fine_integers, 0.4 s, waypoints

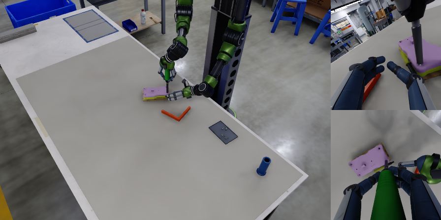R 457 65 926, -1 0 -100, -57 82 0, 14, tips 0 -16 145, 12 14 145, -12 16 145. L 492 130 838, 82 -51 -26, -56 -67 -48, 4, tips 0 11 145, 12 -10 147, -12 -10 146. Base. Camera 1246 1074 1995, -42 -55 -73, -79 61 0
45711,6468,92559,9329,-29884,21,1374,0,-1588,14468,1152,1439,14537,-1151,1553,14547,49164,12956,83845,21299,-12698,19035,354,0,1090,14538,1152,-979,14678,-1151,-969,14630,0,0,0

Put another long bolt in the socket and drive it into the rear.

45601,6432,91965,9339,-29910,15,0,0,698,13381,1151,-250,13848,-1151,-746,13449,49186,12976,83839,21307,-12695,19022,320,0,1098,14536,1152,-988,14674,-1152,-979,14626,4,-8,-1
